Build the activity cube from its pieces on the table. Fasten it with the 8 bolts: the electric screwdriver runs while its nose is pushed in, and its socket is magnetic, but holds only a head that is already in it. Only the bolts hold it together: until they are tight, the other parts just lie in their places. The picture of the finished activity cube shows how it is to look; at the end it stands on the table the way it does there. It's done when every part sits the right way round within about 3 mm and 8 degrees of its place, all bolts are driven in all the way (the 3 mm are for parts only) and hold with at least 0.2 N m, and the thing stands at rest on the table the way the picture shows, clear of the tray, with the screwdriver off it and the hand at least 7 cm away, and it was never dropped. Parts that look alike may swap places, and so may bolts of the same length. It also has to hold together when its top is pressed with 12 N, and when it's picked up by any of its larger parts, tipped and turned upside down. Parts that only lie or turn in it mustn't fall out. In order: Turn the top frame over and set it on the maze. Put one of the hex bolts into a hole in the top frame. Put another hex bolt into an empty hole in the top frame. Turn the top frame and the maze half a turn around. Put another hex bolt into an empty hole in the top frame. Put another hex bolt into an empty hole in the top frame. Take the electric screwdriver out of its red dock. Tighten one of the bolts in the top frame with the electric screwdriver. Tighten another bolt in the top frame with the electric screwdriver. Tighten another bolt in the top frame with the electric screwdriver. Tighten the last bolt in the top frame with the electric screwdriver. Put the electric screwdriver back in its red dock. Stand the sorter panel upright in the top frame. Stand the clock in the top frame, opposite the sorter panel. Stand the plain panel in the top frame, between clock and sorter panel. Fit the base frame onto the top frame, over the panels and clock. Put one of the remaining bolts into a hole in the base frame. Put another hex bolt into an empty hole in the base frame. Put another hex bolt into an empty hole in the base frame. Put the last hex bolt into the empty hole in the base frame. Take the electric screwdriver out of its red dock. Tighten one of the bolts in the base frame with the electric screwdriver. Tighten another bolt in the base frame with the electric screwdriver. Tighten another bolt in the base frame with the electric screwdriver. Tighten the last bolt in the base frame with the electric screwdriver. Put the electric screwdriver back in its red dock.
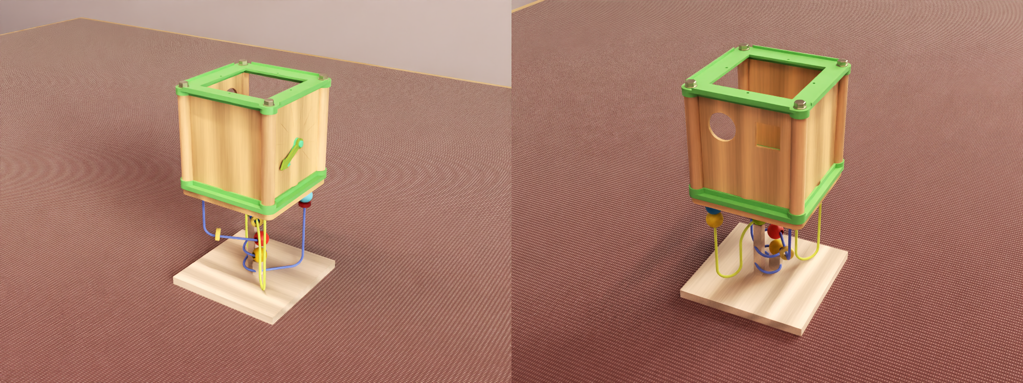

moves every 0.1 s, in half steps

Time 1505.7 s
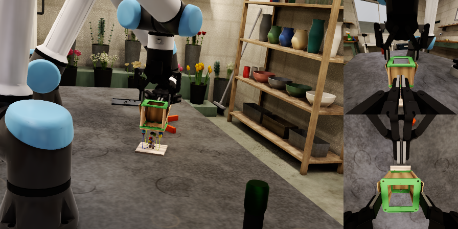C515 R496573547501600499599499489074 L499578566489509401401500511002

hold
hold
hold
hold
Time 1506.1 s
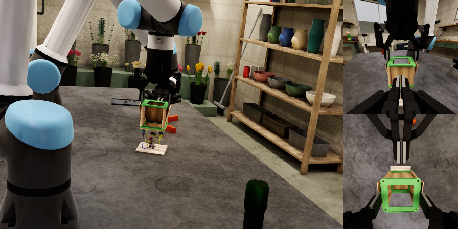C515 R496573547501600499599499489074 L499578566489509401401500511002

hold
hold
hold
hold
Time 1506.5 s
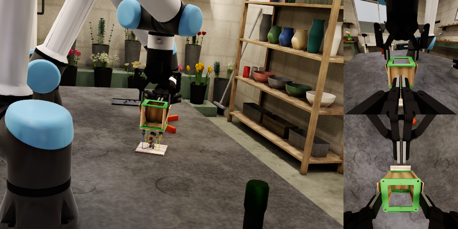C515 R496573547501600499599499489074 L499578566489509401401500511002

hold
hold
hold
hold
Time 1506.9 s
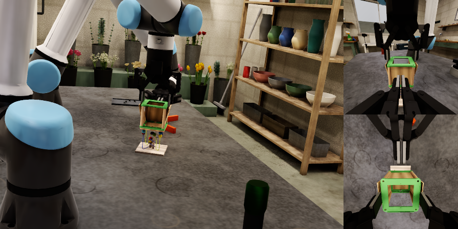C515 R496573547501600499599499489074 L499578566489509401401500511002

hold
hold
hold
hold
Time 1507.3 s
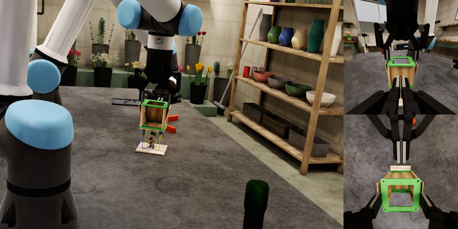C515 R496573547501600499599499489074 L499578566489509401401500511002

hold
hold
hold
hold
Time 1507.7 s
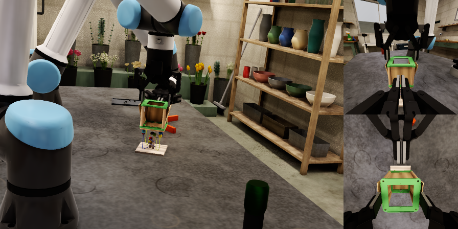C515 R496573547501600499599499489074 L499578566489509401401500511002

hold
hold
hold
hold
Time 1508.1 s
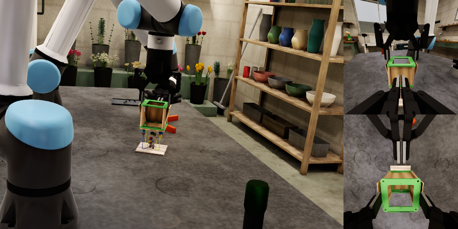C515 R496573547501600499599499489074 L499578566489509401401500511002

hold
hold
hold
hold
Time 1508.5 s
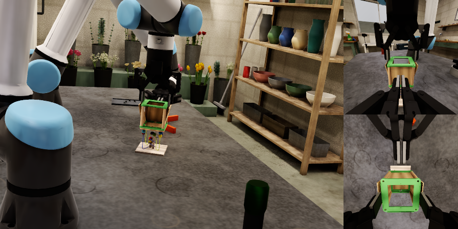C515 R496573547501600499599499489074 L499578566489509401401500511002

hold
hold
hold
hold
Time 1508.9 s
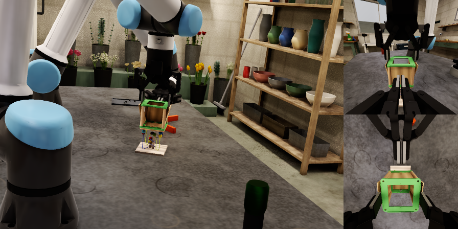C515 R496573547501600499599499489074 L499578566489509401401500511002

hold
hold
hold
hold
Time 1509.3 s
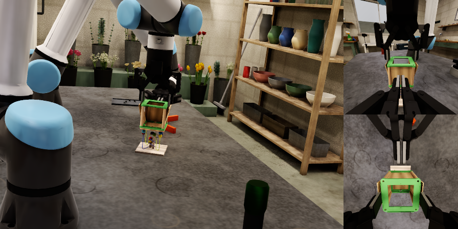C515 R496573547501600499599499489074 L499578566489509401401500511002

hold
hold
hold
hold
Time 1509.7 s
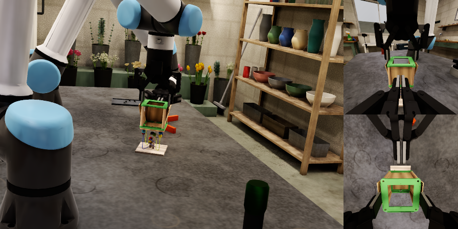C515 R496573547501600499599499489074 L499578566489509401401500511002

hold
hold
hold
hold
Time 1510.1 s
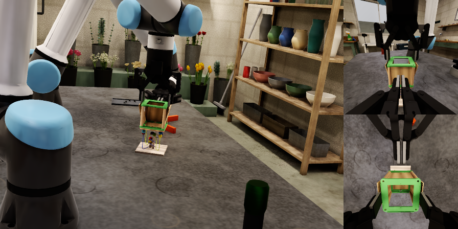C515 R496573547501600499599499489074 L499578566489509401401500511002

hold
hold
hold
hold
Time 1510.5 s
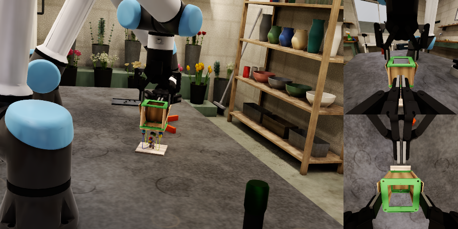C515 R496573547501600499599499489074 L499578566489509401401500511002

hold
hold
hold
hold
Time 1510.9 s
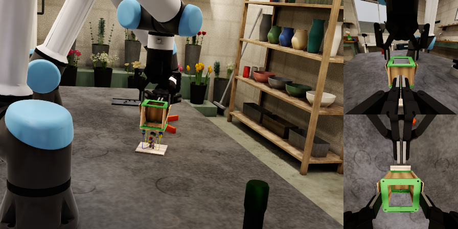C515 R496573547501600499599499489074 L499578566489509401401500511002

hold
hold
hold
hold
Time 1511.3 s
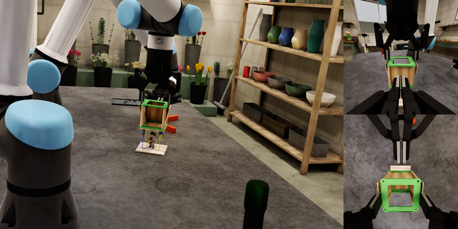C515 R496573547501600499599499489074 L499578566489509401401500511002

hold
hold
hold
hold
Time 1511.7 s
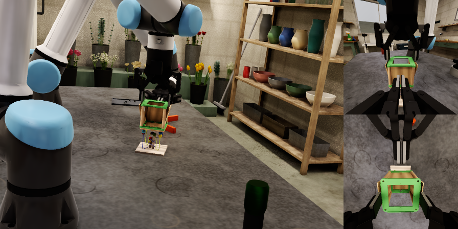C515 R496573547501600499599499489074 L499578566489509401401500511002

hold
hold
hold
hold
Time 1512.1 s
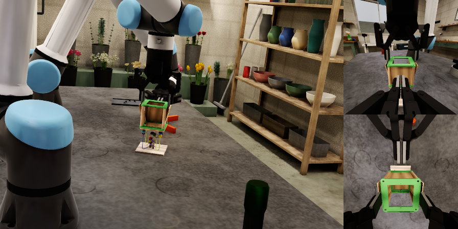C515 R496573547501600499599499489074 L499578566489509401401500511002

hold
hold
hold
hold
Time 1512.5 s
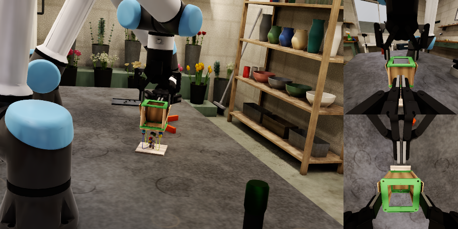C515 R496573547501600499599499489074 L499578566489509401401500511002

hold
hold
hold
hold
